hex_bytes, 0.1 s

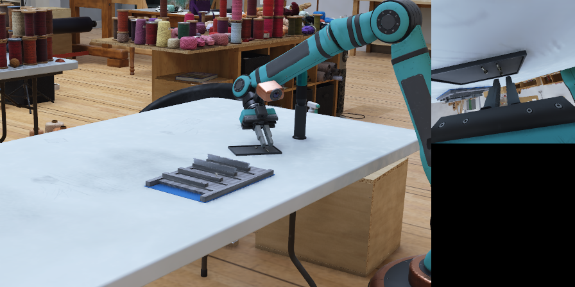R 172 542 2138, 24 61 -76, 95 -1 30, 13. Base. Camera 572, 1 25 97, 100 -2 0

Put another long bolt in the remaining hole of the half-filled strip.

80E7FF811800800800E09800800800
